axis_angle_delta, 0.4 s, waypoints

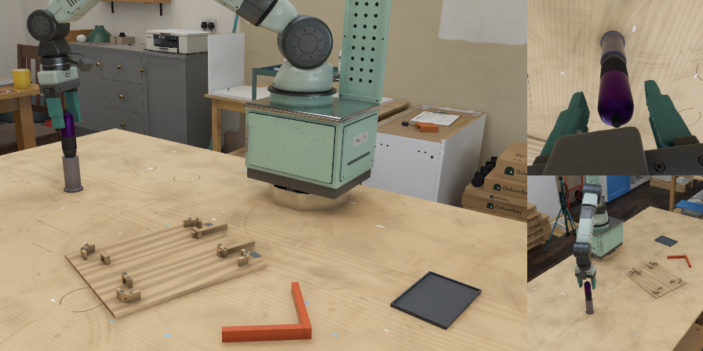R 321 -499 181, -4 9 -100, -93 -38 0, 60. Camera 1094 614 485, -78 -53 -33, -57 82 2

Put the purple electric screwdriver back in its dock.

position: 0.0 0.0 1.0; rotation: -0.78 0.59 0.20 0.1
